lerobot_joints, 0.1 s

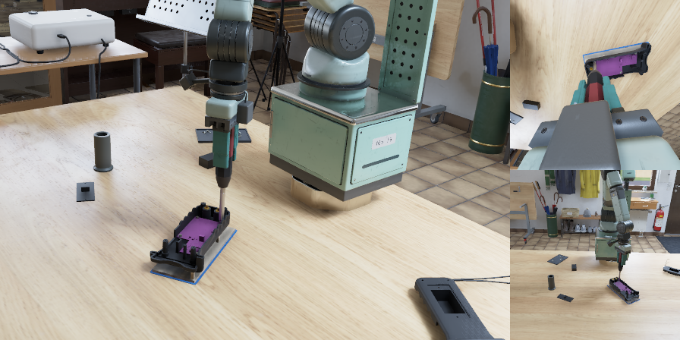R joints 14 29 27 133 -34 24 -79, 340 29 935, 0 0 -100, 85 53 0, 30. Camera 1019 914 1405, -59 -70 -40, -78 63 6
{"j1.pos": 13.6, "j2.pos": 29.5, "j3.pos": 27.3, "j4.pos": 133.0, "j5.pos": -34.1, "j6.pos": 24.1, "j7.pos": -79.5, "grip.pos": 32}

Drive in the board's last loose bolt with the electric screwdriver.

{"j1.pos": 13.4, "j2.pos": 29.6, "j3.pos": 27.3, "j4.pos": 132.9, "j5.pos": -34.1, "j6.pos": 24.2, "j7.pos": -79.3, "grip.pos": 0}
